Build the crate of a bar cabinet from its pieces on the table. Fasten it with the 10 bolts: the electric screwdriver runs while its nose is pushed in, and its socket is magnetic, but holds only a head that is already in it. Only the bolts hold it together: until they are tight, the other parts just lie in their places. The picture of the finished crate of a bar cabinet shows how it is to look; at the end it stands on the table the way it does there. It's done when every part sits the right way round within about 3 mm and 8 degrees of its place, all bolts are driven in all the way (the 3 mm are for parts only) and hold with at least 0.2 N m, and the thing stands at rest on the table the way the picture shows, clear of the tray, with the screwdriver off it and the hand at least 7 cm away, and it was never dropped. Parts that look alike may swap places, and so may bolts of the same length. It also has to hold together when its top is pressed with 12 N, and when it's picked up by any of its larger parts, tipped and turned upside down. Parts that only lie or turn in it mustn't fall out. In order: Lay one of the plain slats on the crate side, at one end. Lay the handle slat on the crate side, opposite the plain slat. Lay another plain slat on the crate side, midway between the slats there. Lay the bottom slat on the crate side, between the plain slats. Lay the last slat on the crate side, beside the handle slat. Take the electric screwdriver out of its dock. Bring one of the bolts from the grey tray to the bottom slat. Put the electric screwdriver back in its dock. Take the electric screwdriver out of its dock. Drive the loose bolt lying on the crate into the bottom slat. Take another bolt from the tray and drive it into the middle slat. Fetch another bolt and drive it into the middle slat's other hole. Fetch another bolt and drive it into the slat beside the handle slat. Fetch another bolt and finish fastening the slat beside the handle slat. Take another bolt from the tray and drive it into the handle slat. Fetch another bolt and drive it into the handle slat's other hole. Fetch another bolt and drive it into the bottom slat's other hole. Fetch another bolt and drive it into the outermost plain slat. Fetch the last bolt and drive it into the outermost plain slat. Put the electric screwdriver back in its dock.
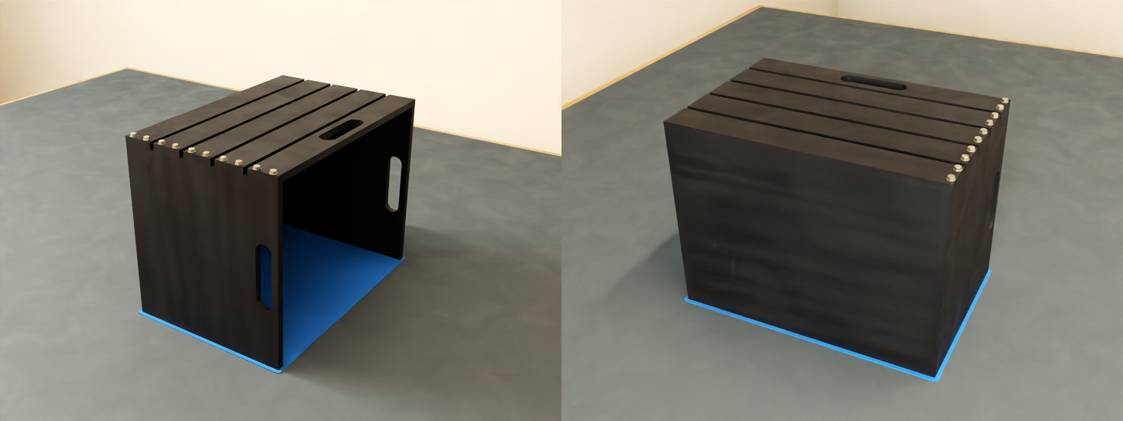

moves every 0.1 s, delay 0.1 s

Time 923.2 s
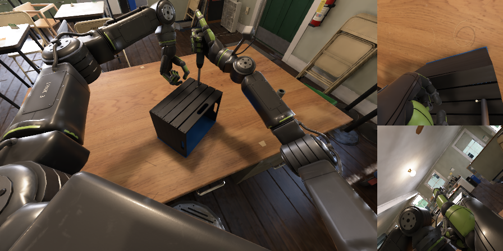C554 R496551380401489504506483598000t564595580i522535564m505532557r489529554l472542569e574584289 L497589370568561459568427504002t518465607i518440608m506456574r490460566l479461560e431548334

hold
R501498498
R500495498
R500492498
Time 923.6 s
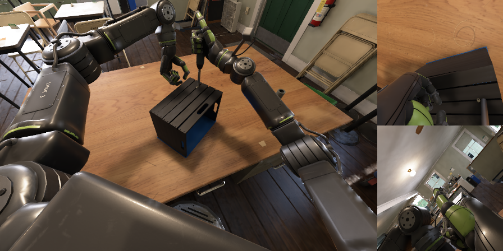C554 R496552380401489504506483598000t564595580i522535564m505532557r489529554l472542569e574584288 L497589370568561459568427504002t518465607i518440608m506456574r490460566l479461560e431548334

R500491498
R500491499
R500493499
hold
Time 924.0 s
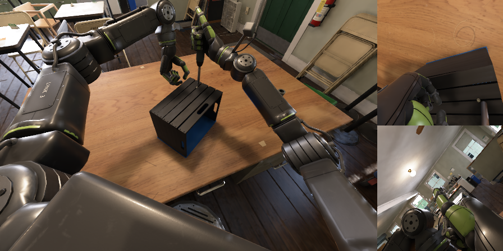C554 R496549380401489504506483598000t564595580i522535564m505532557r489529554l472542569e575582289 L497589370568561459568427504002t518465607i518440608m506456574r490460566l479461560e431548334

R501498498
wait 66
R500497497 L501499498500499500500
R499495495 L502499496500496500500
R499494494500499499500 L503499495501492499500
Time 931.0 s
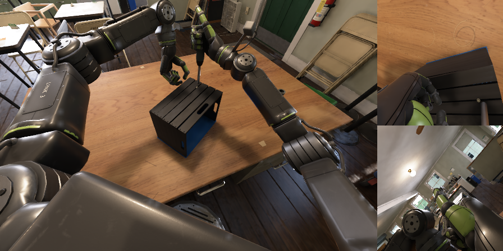C554 R496549380401489504506483598000t564595580i522535564m505532557r489529554l472542569e575582289 L497589370568561459568427505002t518465607i518440608m506456574r490460566l479461560e431548334

R498495493 L504499493502488499500
R497498493 L504500492501487499500
R498500495 L504500494501489499500
R500502498 L503499496501493499500
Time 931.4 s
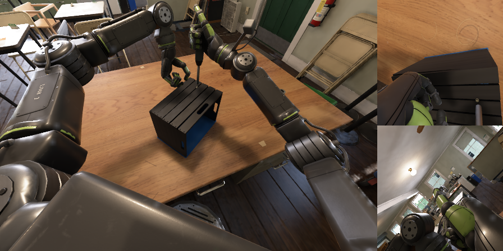C554 R495548378401489503505483598000t564595580i522535564m505532557r489529554l472542569e576581289 L498589369574560471566426514002t518465607i518440608m506456574r490460566l479461560e426549332

hold
R501499498 L501499498500499500500
hold
hold
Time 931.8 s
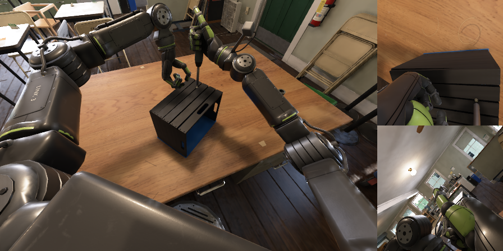C554 R495549378401489503505483598000t564595580i522535564m505532557r489529554l472542569e576582289 L499589368577560477564425518002t518465607i518440608m506456574r490460566l479461560e424549332

hold
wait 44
R501500498
R501502499
R501504499
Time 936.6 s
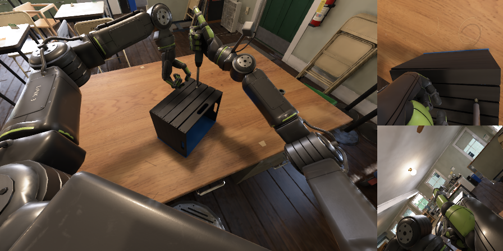C554 R495549378401489503505483598000t564595580i522535564m505532557r489529554l472542569e576582289 L499589368577560477564425518002t518465607i518440608m506456574r490460566l479461560e424549332

R501504498
R500504498
R500502498
R500501498
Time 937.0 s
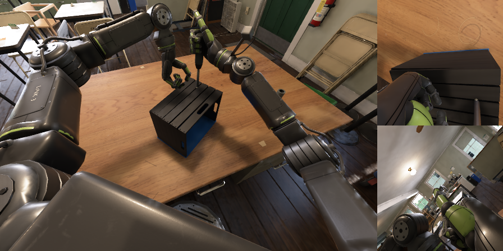C554 R495551378401489503505483598000t564595580i522535564m505532557r489529554l472542569e575584288 L499589368577560477564425518002t518465607i518440608m506456574r490460566l479461560e424549332

hold
R501501498
hold
hold
hold
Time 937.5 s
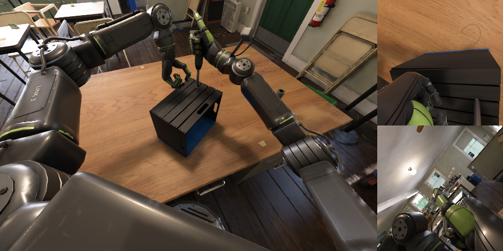C554 R495552378401490503505483598000t564595580i522535564m505532557r489529554l472542570e575584288 L499589368577560477564425518002t518465607i518440608m506456574r490460566l479461560e424549332

hold
hold
hold
hold
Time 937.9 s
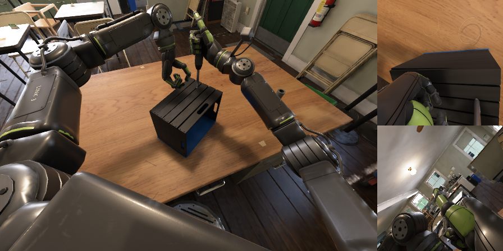C554 R495552378401490503505483598000t564595580i522535564m505532557r489529554l472542570e575584288 L499589368577560477564425518002t518465607i518440608m506456574r490460566l479461560e424549332

hold
hold
hold
hold
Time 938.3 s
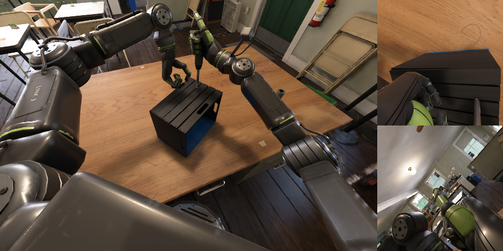C554 R495552378401490503505483598000t564595580i522535564m505532557r489529554l472542570e575584289 L499589368577560477564425518002t518465607i518440608m506456574r490460566l479461560e424549332

hold
hold
hold
hold
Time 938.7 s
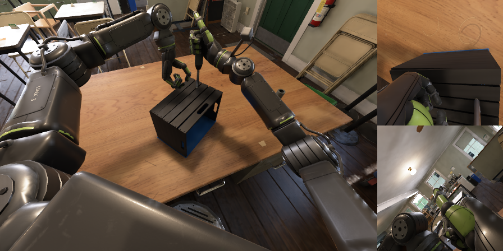C554 R495552378401490503505483598000t564595580i522535564m505532557r489529554l472542570e575584288 L499589368577560477564425518002t518465607i518440608m506456574r490460566l479461560e424549332

hold
hold
hold
hold
hold
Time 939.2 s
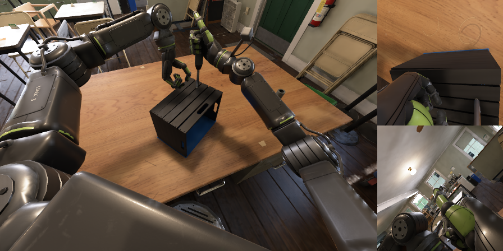C554 R495552378401490503505483598000t564595580i522535564m505532557r489529554l472542570e575584288 L499589368577560477564425518002t518465607i518440608m506456574r490460566l479461560e424549332

hold
hold
hold
hold
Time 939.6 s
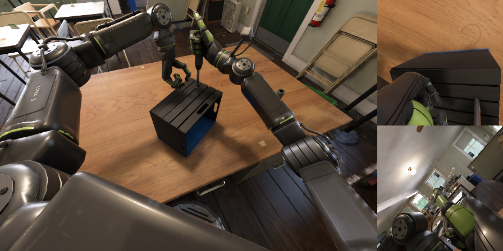C554 R495552378401490503505483598000t564595580i522535564m505532557r489529554l472542570e575584288 L499589368577560477564425518002t518465607i518440608m506456574r490460566l479461560e424549332

hold
hold
hold
hold
